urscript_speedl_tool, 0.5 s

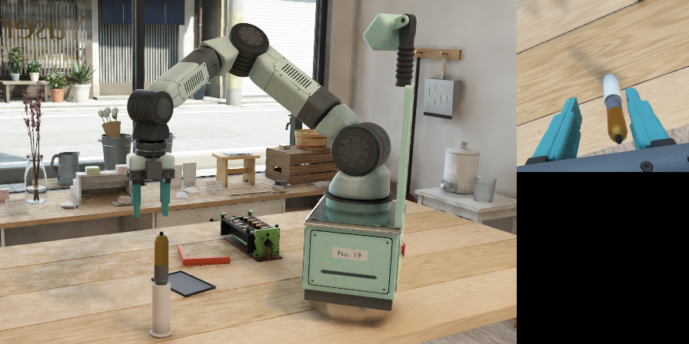R -220 369 1386, 0 100 0, 94 0 33, 50. Camera 623, 1 20 98, 100 -3 0

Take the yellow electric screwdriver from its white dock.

speedl(in_tool([-0.128, 0.013, 0.018, 0.00, 0.01, -0.06]), a=5)
rq_move(119)
